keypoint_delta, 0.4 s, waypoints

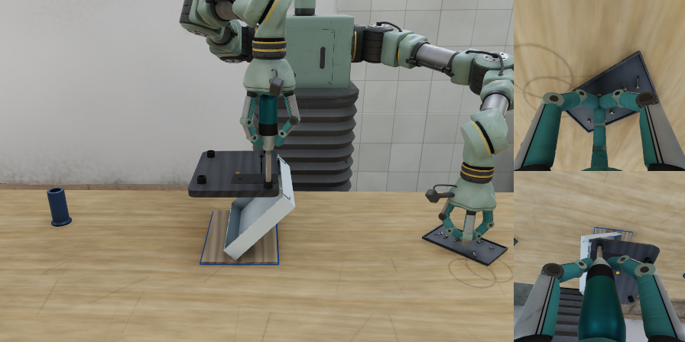R 19 245 786, -1 100 0, -92 -1 40, 23, tips 0 -19 146, 18 11 146, -16 9 146. L 445 498 823, -1 100 0, -61 0 79, 0, tips 0 8 131, 7 -4 131, -6 -3 130. Base. Camera 515, 0 37 93, 100 1 0

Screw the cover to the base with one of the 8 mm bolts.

R500507499487501506513501495t502525485i469479476m527485481 L500500500t500498499i497502498m502501500 B500500500
